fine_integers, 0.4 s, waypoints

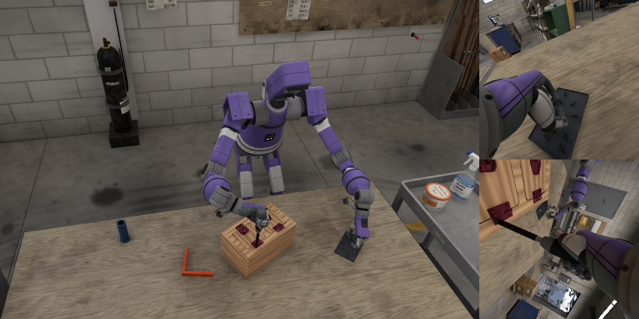R 690 -237 301, 88 29 -37, -35 93 -11, 0, tips 65 96 78, 21 30 73, 6 27 60, -11 24 59. L 639 204 36, -2 -27 -96, -99 10 -1, 7, tips 18 -31 106, 18 -63 107, 6 -43 74, -10 -41 66. Base. Camera 1488 -604 1386, -73 22 -64, 27 96 3
69016,-23722,30064,-4232,19103,1323,0,6473,9585,7845,2082,3003,7325,566,2713,6041,-1098,2414,5927,63888,20394,3552,19658,-21750,2789,724,1754,-3081,10647,1812,-6292,10746,636,-4317,7373,-977,-4059,6603,0,0,0

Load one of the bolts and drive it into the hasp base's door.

68762,-23841,30127,-4246,19078,1314,0,6458,9515,8019,2136,3009,6835,496,3023,5957,-1140,2765,5360,63883,20399,3546,19658,-21749,2792,721,1767,-3100,10637,1806,-6313,10730,621,-4328,7339,-975,-4059,6613,-17,1,1
